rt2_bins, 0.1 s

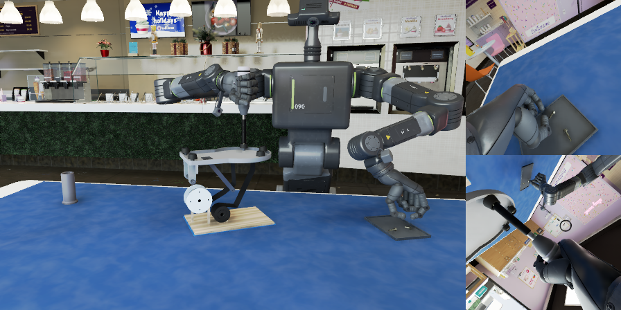R 512 -199 345, 100 2 -8, -3 99 -13, 0, tips 36 63 103, 20 35 71, 6 34 71, -9 30 66, -21 28 66. L 513 242 22, 19 3 -98, 15 -99 0, 2, tips 18 -34 107, 18 -60 108, 6 -43 74, -10 -40 66, -22 -40 59. Base. Camera 1491 -43 381, -97 -17 -20, -18 98 -1

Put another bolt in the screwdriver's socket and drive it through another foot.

0 128 128 128 128 128 128 255 128 128 128 128 128 128 128 128 128 128 128 128 128 128 128 128 128 128 128 128 128 248 128 128 128 128 128 128 128 128 128 128 128 128 128 128 128 128 128 128
